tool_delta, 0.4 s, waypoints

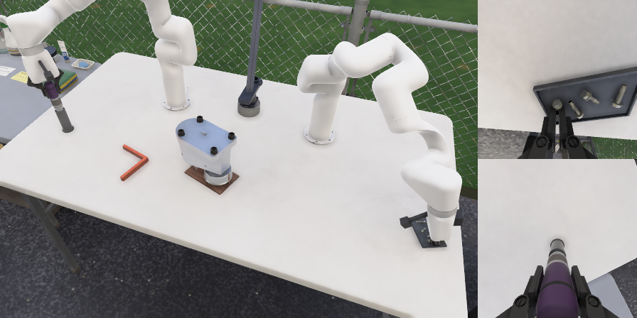R -729 809 1191, 11 98 -13, -76 0 -65, 37. L 618 979 632, 27 96 -4, 17 0 99, 4. Camera 1010, 0 71 71, 100 0 0

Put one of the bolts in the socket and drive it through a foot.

R505499474500500500463 L495499473501501501496
